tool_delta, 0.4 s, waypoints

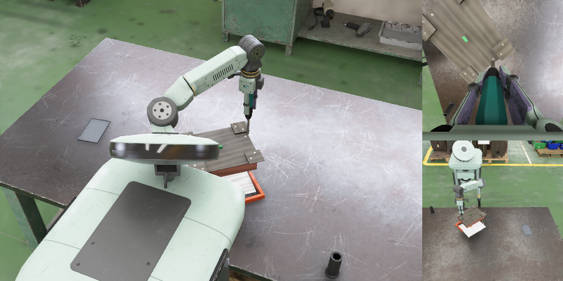R 120 1112 1345, 0 100 0, 37 0 93, 27. Base. Camera 1448, -1 69 73, 100 1 0

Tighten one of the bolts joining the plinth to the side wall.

R500500496500500505473 B500500500
